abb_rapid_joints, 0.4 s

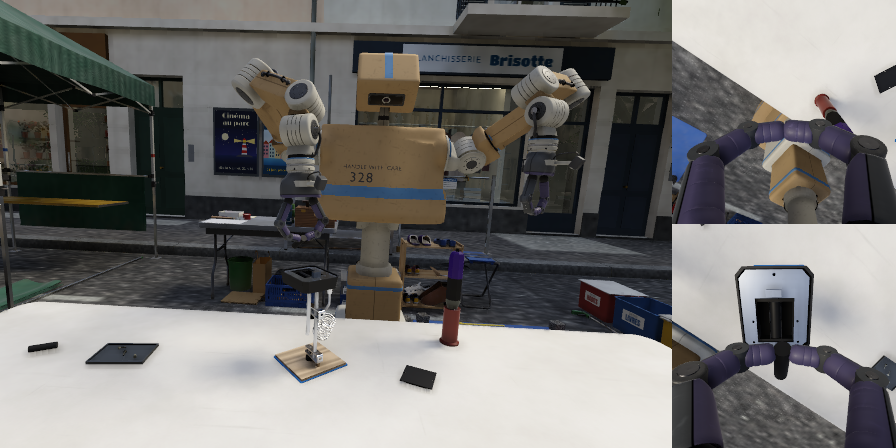R joints 123 17 -128 92 -57 27 -143, 450 -192 264, 6 6 -100, 60 -80 -1, 9, tips 0 -14 130, 0 11 130. L joints 142 44 -129 114 -76 31 -79, 350 340 332, 0 0 -100, 63 -78 0, 0, tips 0 7 129, 0 -6 129. Torso joints 538. Base. Camera 1161 -96 409, -99 -3 -14, -4 100 4
T_ROB_R: MoveAbsJ [122.7,17.5,-127.8,91.6,-57.1,26.8,-143.0], vmax, fine, tool0;
T_ROB_R: g_MoveTo 9.0;
T_ROB_R: Set_thumb [0.0,-14.4,129.5];
T_ROB_R: Set_index [0.0,11.1,130.3];
T_ROB_L: MoveAbsJ [142.1,43.7,-129.3,114.3,-75.6,31.3,-78.8], vmax, fine, tool0;
T_ROB_L: g_MoveTo 0.0;
T_ROB_L: Set_thumb [0.0,6.6,129.1];
T_ROB_L: Set_index [0.0,-5.6,129.4];
Set_torso [538.4];
Set_base [0.0,0.0,0.0];

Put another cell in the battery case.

T_ROB_R: MoveAbsJ [122.7,17.7,-127.9,91.8,-57.0,26.8,-143.2], vmax, fine, tool0;
T_ROB_R: g_MoveTo 0.0;
T_ROB_R: Set_thumb [0.0,-10.3,127.3];
T_ROB_R: Set_index [0.0,4.4,127.2];
T_ROB_L: MoveAbsJ [142.1,43.4,-129.1,114.3,-75.6,31.4,-78.5], vmax, fine, tool0;
T_ROB_L: Set_thumb [0.0,3.0,127.1];
T_ROB_L: Set_index [0.0,-0.6,126.7];
Set_base [-0.9,37.9,-0.1];
